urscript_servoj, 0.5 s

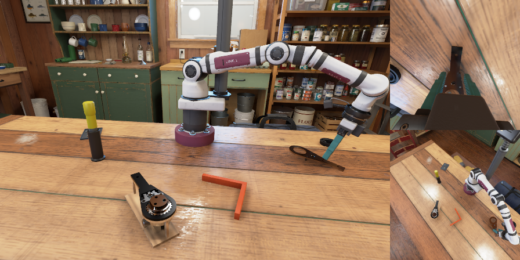R joints -70 71 43 -26 99 -14, 151 478 45, -16 -21 -96, 80 -60 0, 40. Camera 861 99 395, -92 -10 -38, -12 99 1
servoj([-1.2242, 1.2324, 0.7424, -0.4459, 1.7213, -0.2530])
rq_move(128)

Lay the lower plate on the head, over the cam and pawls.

servoj([-1.2239, 1.2460, 0.7494, -0.4260, 1.6831, -0.2396])
